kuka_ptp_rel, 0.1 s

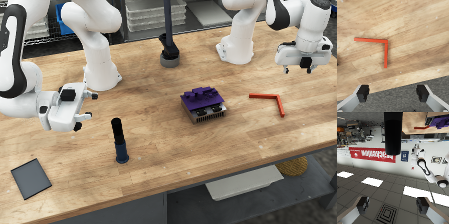R joints -34 15 -2 133 77 100 -149, 526 -435 262, 34 94 1, -94 34 0, 80. L joints -3 -8 0 151 0 36 -21, 481 382 192, 0 0 -100, 31 95 0, 80. Camera 1307 -427 917, -70 22 -68, 30 95 0

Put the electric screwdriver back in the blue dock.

END
